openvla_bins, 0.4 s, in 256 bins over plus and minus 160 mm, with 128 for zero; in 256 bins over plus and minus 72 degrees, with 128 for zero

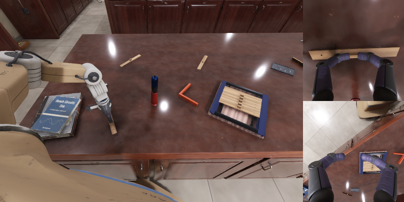R 510 103 280, 0 64 77, -79 -47 39, 39, tips 0 -28 130, 0 27 131. L -233 94 761, 0 63 77, -40 -71 58, 13, tips 0 16 130, 0 -14 130. Base. Head 28 50. Camera 648, 0 -64 -77

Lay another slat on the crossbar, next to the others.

128 128 128 128 128 128 78 128 128 128 128 128 128 127 114 103 128 128 128 0 128 128 128 128 128 128 128 128 128 128 128
